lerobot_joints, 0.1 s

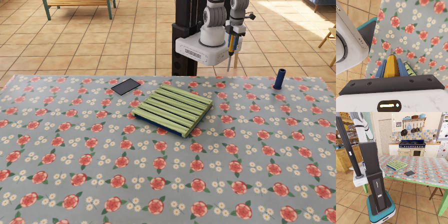R joints 32 -8 143 0 44 80, 286 -145 1027, 0 -1 -100, 93 -37 0, 29. Torso joints 518. Base. Camera 956 -1316 1672, -53 55 -64, 72 69 0
{"j1.pos": 32.3, "j2.pos": -7.6, "j3.pos": 143.4, "j4.pos": -0.3, "j5.pos": 44.2, "j6.pos": 80.0, "grip.pos": 26, "t1.pos": 517.5, "forward.pos": 0.0, "left.pos": 0.0, "turn_left.pos": 0.0}

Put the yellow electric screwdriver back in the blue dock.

{"j1.pos": 22.5, "j2.pos": -6.0, "j3.pos": 140.4, "j4.pos": 0.5, "j5.pos": 45.8, "j6.pos": 80.2, "grip.pos": 8, "t1.pos": 517.6, "forward.pos": 0.1, "left.pos": -0.1, "turn_left.pos": 0.0}
